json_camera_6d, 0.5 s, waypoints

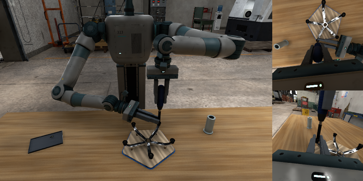R 106 149 811, 94 32 -15, -29 44 -85, 16. L 114 46 752, 2 89 45, -100 2 -1, 31. Camera 586, -1 -89 -46
{"right": {"position": [0.106, 0.149, 0.811], "rotation": [0.200, -0.839, -0.507, -0.289, 0.444, -0.848], "gripper": 0.016}, "left": {"position": [0.114, 0.046, 0.752], "rotation": [0.022, 0.455, -0.890, -1.000, 0.024, -0.012], "gripper": 0.031}}

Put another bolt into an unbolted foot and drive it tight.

{"right": {"position": [0.105, 0.157, 0.816], "rotation": [0.225, -0.829, -0.512, -0.289, 0.445, -0.847], "gripper": 0.015}, "left": {"position": [0.115, 0.048, 0.756], "rotation": [0.022, 0.459, -0.888, -1.000, 0.021, -0.013], "gripper": 0.015}}
